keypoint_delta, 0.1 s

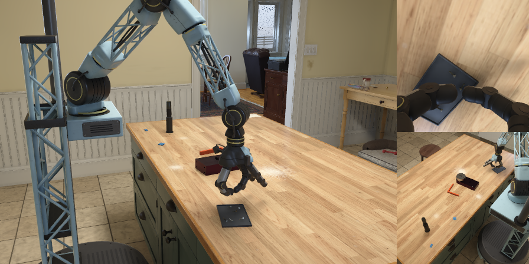R 127 546 1188, 1 100 0, 77 -1 63, 6, tips 0 -20 157, 30 124 158, 0 9 158, -30 122 160. Camera 1362, 0 26 96, 100 0 0

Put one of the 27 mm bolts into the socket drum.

R495510451503500503496501493t500508496i500491507m500486492r500491507
